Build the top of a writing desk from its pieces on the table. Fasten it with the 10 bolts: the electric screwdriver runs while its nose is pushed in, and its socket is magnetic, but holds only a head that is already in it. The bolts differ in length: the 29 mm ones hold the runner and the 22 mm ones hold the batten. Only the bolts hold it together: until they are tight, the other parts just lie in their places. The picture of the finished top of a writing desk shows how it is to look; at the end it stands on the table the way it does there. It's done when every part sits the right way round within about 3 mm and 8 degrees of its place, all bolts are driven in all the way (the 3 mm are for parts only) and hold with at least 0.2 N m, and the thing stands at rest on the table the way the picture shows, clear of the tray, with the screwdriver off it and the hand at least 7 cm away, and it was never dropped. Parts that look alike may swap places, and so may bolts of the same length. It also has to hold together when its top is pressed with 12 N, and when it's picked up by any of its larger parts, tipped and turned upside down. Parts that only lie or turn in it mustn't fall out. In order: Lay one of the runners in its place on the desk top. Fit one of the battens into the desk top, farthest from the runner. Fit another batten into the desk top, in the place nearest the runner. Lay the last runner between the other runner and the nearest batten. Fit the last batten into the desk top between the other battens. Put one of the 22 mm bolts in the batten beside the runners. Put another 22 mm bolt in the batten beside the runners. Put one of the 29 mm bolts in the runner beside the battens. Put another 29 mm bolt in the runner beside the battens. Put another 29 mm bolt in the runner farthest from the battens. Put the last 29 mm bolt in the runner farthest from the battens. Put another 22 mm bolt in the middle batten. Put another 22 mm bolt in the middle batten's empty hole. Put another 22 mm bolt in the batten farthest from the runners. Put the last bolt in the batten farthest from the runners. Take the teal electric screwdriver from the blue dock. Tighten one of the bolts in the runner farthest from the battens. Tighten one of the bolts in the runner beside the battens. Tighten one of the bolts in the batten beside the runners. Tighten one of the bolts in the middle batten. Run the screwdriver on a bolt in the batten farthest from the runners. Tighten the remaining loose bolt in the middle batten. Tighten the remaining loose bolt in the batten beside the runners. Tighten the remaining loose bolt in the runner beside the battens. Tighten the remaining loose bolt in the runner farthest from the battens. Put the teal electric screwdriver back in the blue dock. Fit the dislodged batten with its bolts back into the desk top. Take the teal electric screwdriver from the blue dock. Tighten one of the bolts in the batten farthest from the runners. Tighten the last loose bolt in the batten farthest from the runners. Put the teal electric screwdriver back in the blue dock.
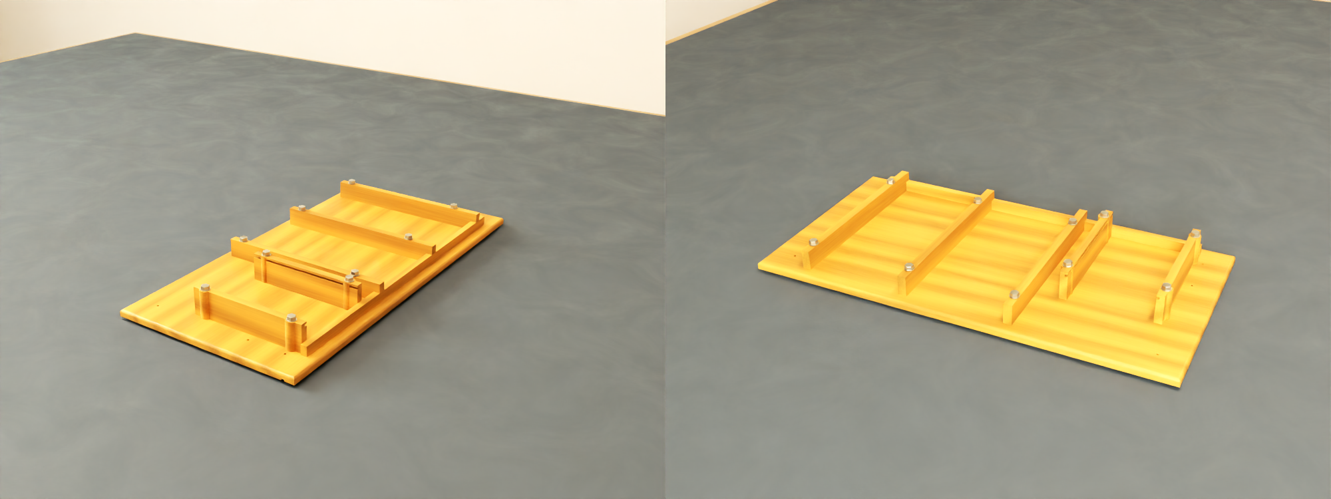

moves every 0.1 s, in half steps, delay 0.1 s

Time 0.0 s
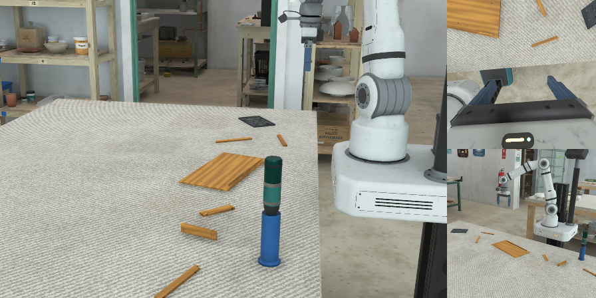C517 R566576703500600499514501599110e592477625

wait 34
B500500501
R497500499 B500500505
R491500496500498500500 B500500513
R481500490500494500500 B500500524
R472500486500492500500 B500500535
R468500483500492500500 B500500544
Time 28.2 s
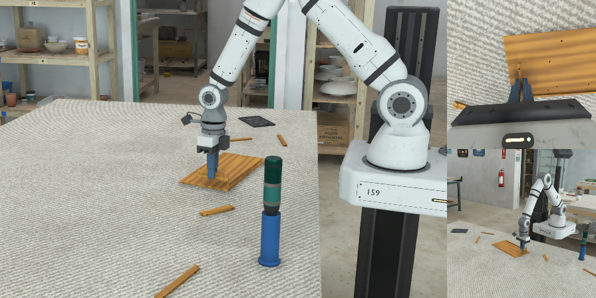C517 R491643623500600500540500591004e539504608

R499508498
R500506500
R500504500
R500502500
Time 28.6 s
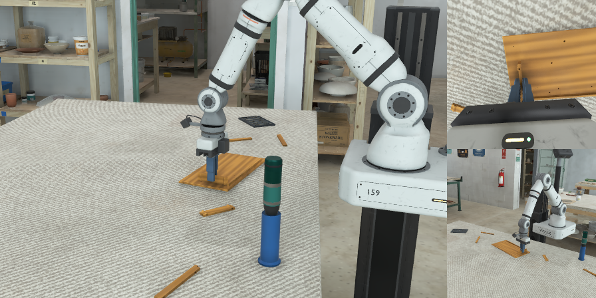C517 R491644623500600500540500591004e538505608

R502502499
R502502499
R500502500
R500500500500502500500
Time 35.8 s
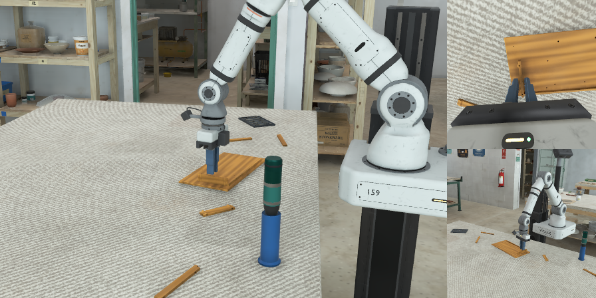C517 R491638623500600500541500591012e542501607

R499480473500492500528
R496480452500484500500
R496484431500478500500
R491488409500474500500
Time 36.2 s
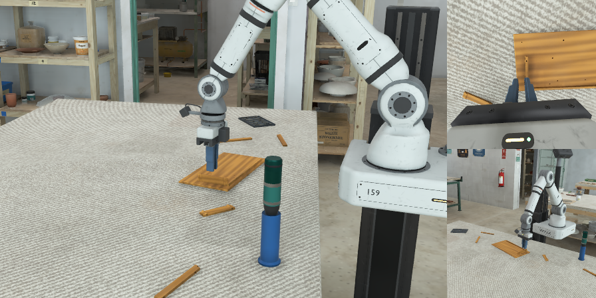C517 R491634615500600500533500594019e544498601

R489490394500470500500
R489494389500466500500
R488496392500466500500
R489498394497468499500
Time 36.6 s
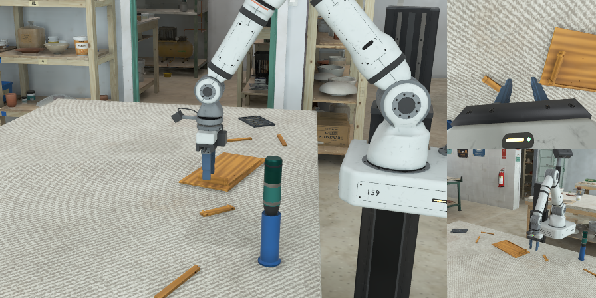C517 R489632593500600500511500599040e544496588

R490498396497468499500
R492498395500468500500
R492498390500466500500
R489498389498466501500
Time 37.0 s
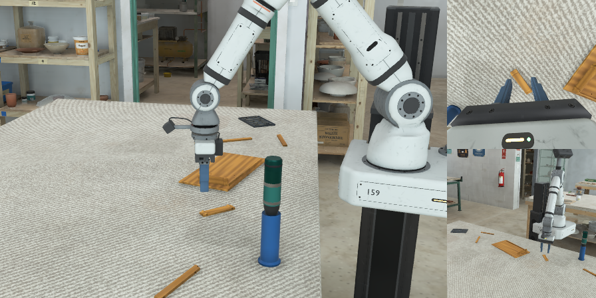C517 R487632573500600500490500599040e543497579

R488498395498468501500
R488498399499468498500
R488498397499466498500
R488500397498466501500
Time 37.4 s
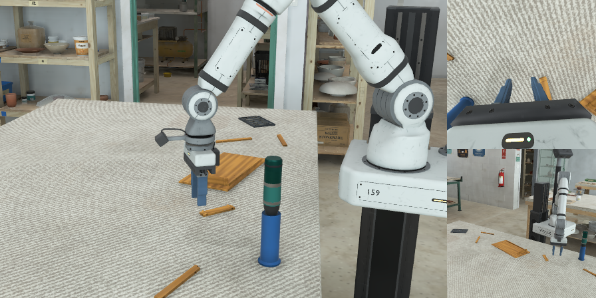C517 R485632551500600500466500594040e542499567

R487502398498468501500
R487504398500468500500
R487506393500468500500
R490508391498468501500
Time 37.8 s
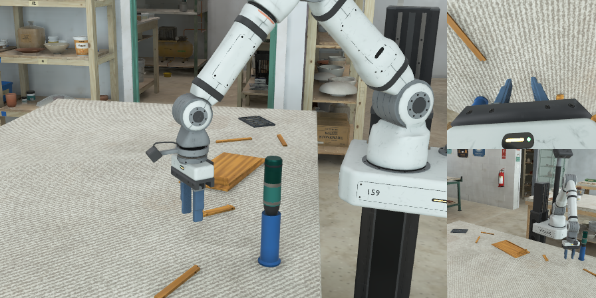C517 R483632526500600500442500581040e541506553

R490512391498468501500
R492514395500468500500
R491514397499468498500
R493510408497470499500
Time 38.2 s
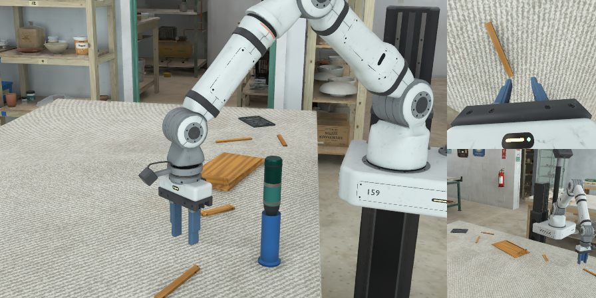C517 R481634506500600500426500567040e540512543

R491508422498474501500
R493506442500482500500
R495504462500488500500
R497502481
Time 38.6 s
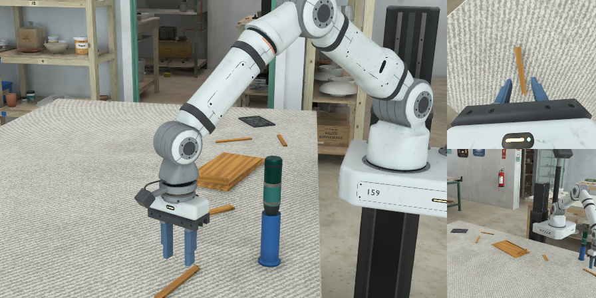C517 R480636490501600500415500552040e539520534

hold
hold
hold
hold
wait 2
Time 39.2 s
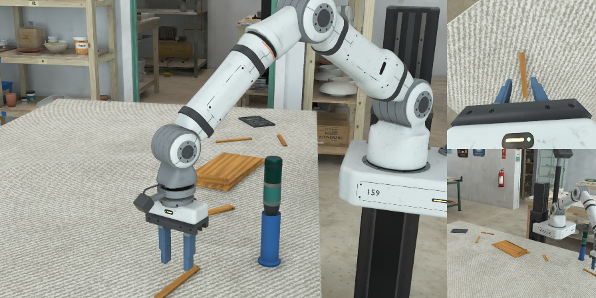C517 R479637487500600500414500550040e539522533

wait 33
R500500500500500500496
R501504502
R500510504
R500520509
R501530511
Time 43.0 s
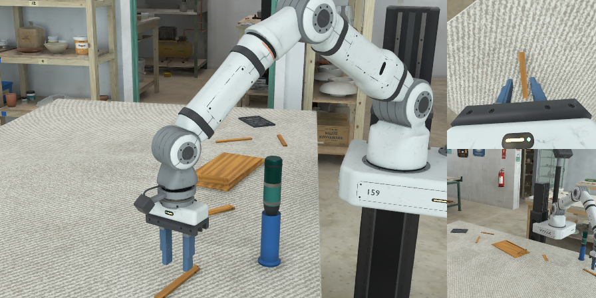C517 R479638488500600500414500550036e538522533

R501536511
R501534511
R500530509
R499522507
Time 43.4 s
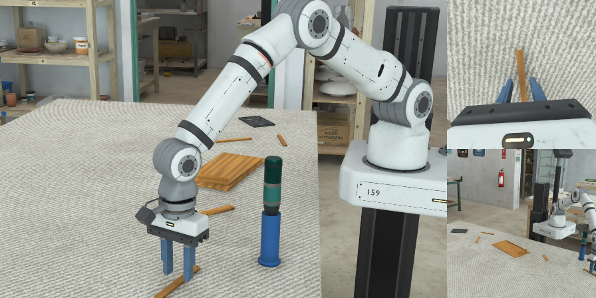C517 R480645490501600500413500550036e536525533

R499514503
hold
R500502500
R500500500500500500475
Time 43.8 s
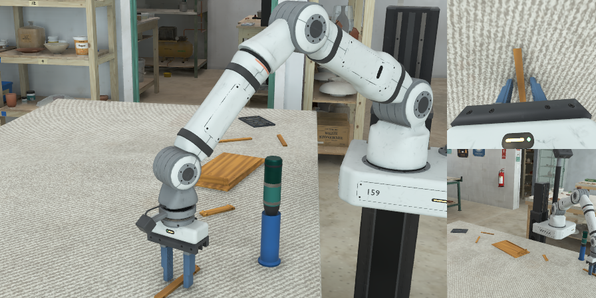C517 R479648491501600500414500550036e535527533

hold
hold
hold
hold
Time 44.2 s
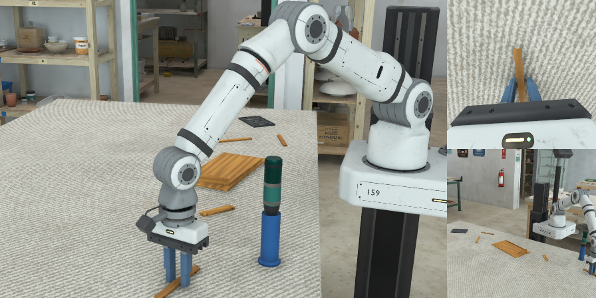C517 R479648491501600500414500550019e535527533

hold
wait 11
R500496500
R501488502
R502478508500502500500
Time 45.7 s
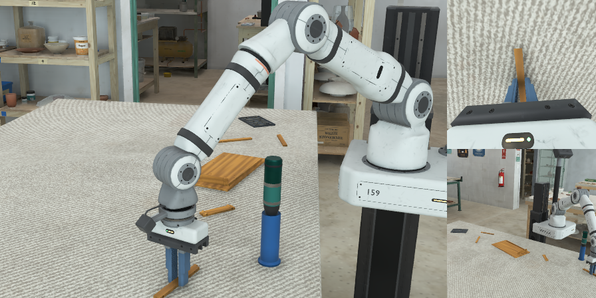C517 R479647491501600500414500550014e536526533

R505470518500508500500
R508466535503518498500
R512464555505526497500
R515464576507536496500
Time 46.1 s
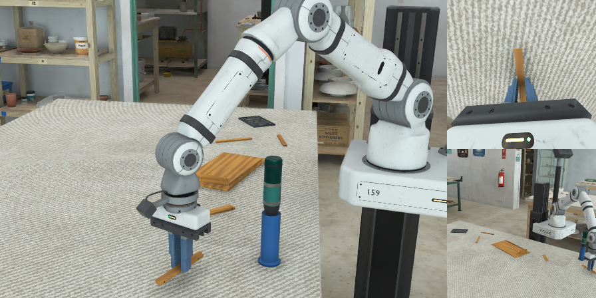C517 R481641496501600501418500558014e537522535

R517468593509544495500
R522470602510548494500
R527470602510550494500
R528468601510550494500
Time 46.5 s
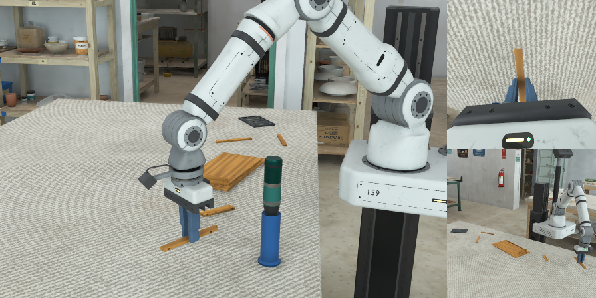C517 R485635515506600506441498581014e539512545

R527470602510550494500
R526476605510550494500
R527484606510552494500
R527492606510552494500
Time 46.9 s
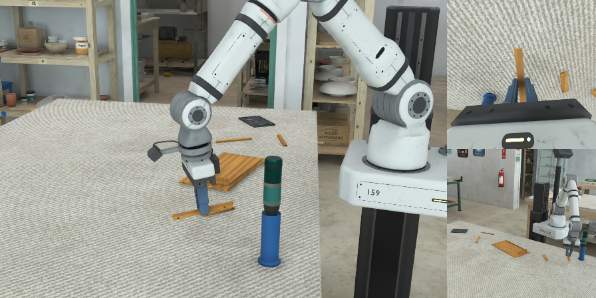C517 R490629537513599510475494597014e542503556

R524498606510552494500
R526498605510552494500
R529496603511552496500
R532494603511552496500
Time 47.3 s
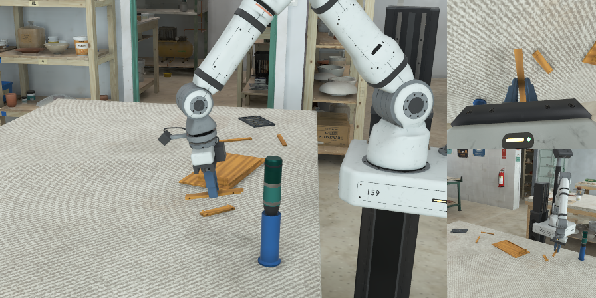C517 R496628562521597510518486597014e543499570

R530494607510552494500
R529496610510552494500
R526500609510552494500
R527502606510550494500
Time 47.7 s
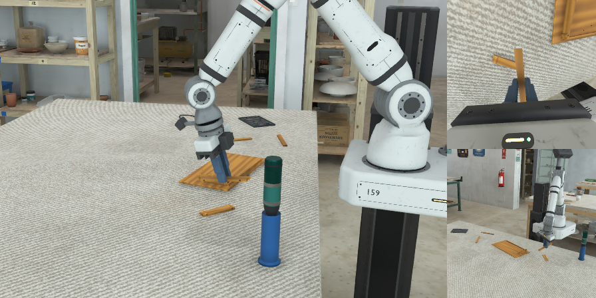C517 R502628585528596507552478582014e543497583

R527502606510550494500
R529502605510552494500
R527504602510552494500
R526506600510552494500
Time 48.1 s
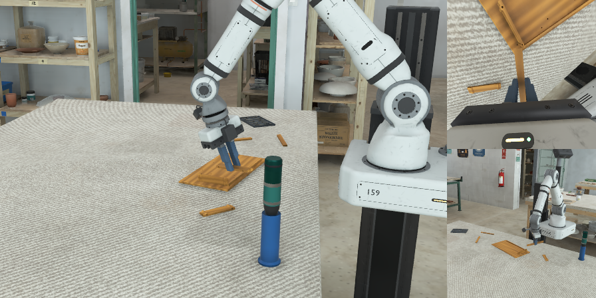C517 R507629608534594502578471555014e543498597

R527506599510552494500
R526508600510550494500
R523510604510550494500
R524512606512552493500
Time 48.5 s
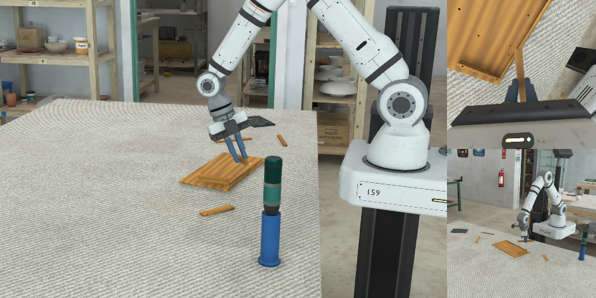C517 R512630627537593495590465525014e544500607

R524512606511552496500
R524514601511550496500
R521518596510548494500
R516522583509542495500
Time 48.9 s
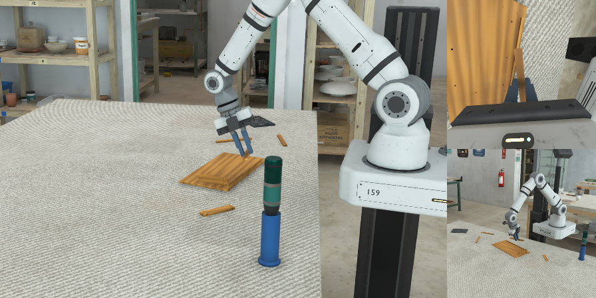C517 R518634652538592487590460482014e546506626

R513524568507536496500
R511524549506524499500
R509524529504514500500
R505516513502506499500
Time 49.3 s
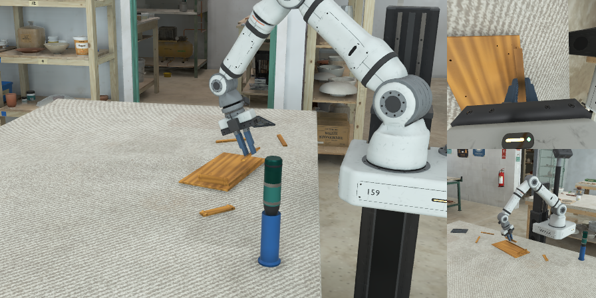C517 R520638663536592483584460464014e546511634

R500510504
hold
hold
hold
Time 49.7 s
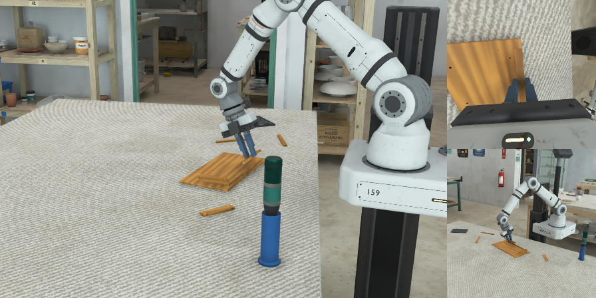C517 R520640664537592483584460463014e546513635

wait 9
R502502499
R502506499
R502510499
R503514496
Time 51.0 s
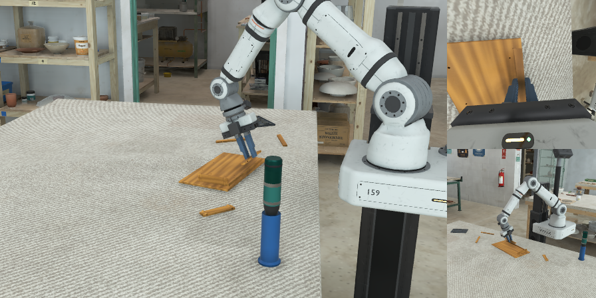C517 R521641664537592483584460463014e545514636

R503516494
R503514496
R501510497
R500506500501500502500
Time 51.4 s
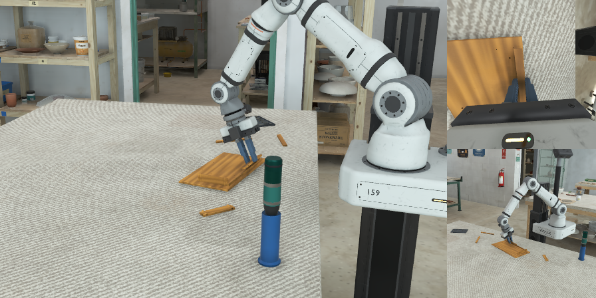C517 R521644663537592483584460463014e544515636

R499502498501500502513
hold
hold
R502500499
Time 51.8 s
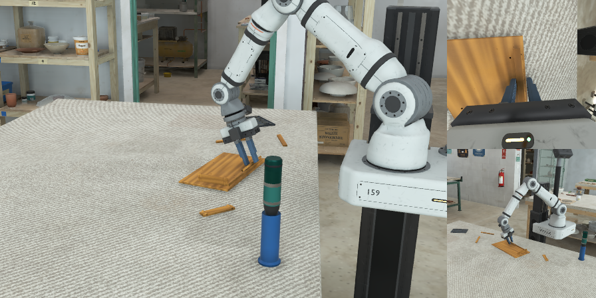C517 R521644663536592483584460463027e544515636

hold
hold
R503500501
hold
R503498501
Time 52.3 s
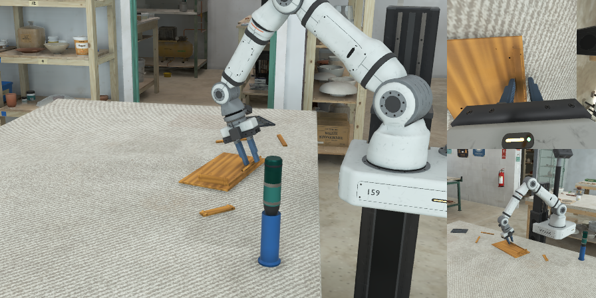C517 R521644663536592483584461463027e545515636

R503498501
R502498499501500502507
R502500499505500509500
R502504499510500517500
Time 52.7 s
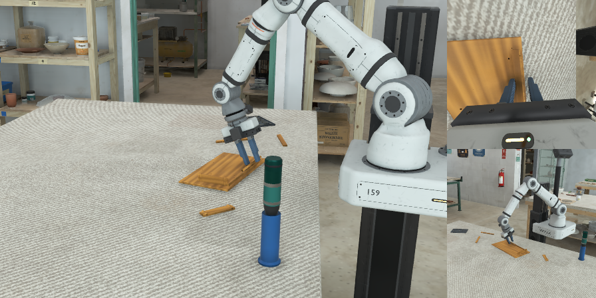C517 R522644663535592484584462462033e546513636

R503506501513500527500
R500506500514500533500
R500506500515500535500
R500504500515500531500
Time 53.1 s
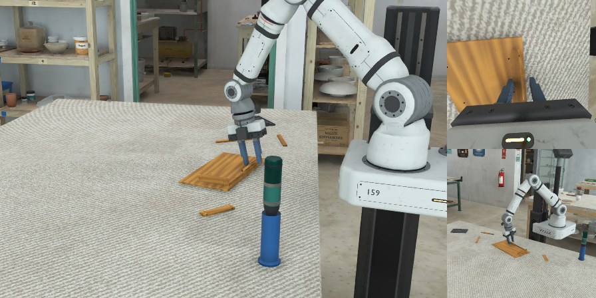C517 R522645663518598492589480460034e550508634

R502502499511500524500
R500500500507500517500
R500500500
hold
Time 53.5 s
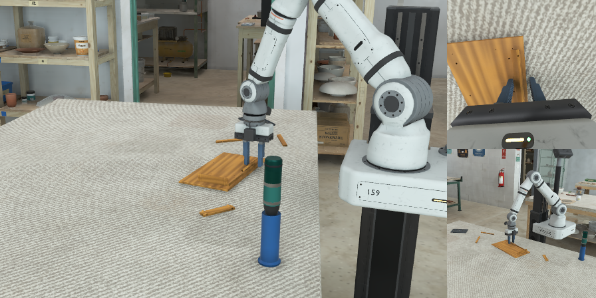C517 R521646663500600500591500459034e555503633

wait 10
R500500500500500500492
hold
R500502500
hold
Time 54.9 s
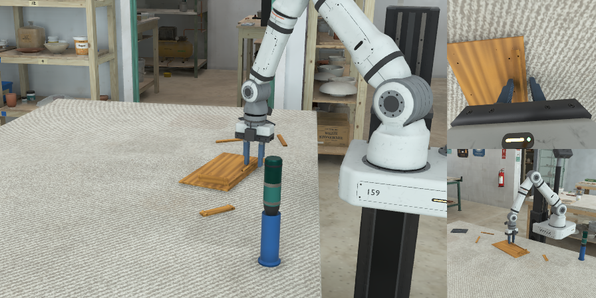C517 R521646663499600500591501459032e555503633

hold
R500500500
R500502500
hold
R500502500
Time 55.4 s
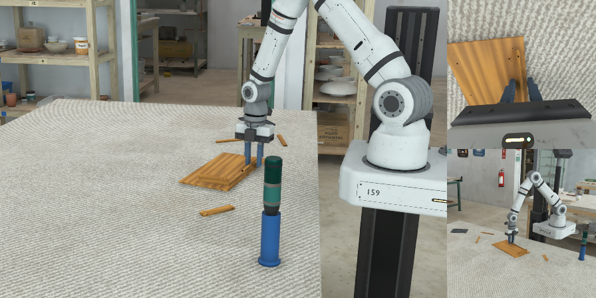C517 R521646663499600500591501459026e555503633

R500502500
R498502501500500500495
hold
hold
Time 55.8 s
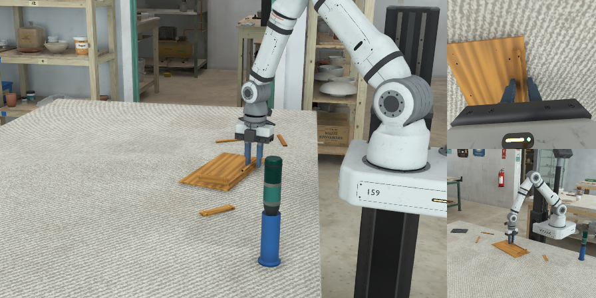C517 R521646663499600500591501459021e555504633

hold
R500502500500500500494
hold
R500502500500500500495
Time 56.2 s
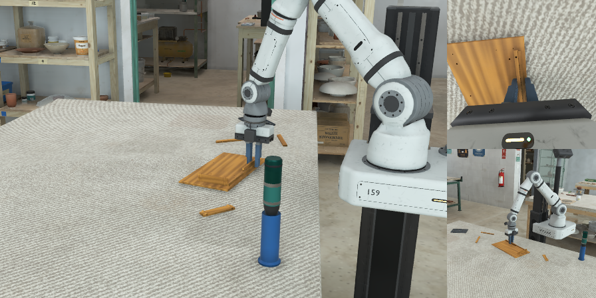C517 R521646663499600500591501459015e555504633

hold
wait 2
R502502499500500500508
hold
hold
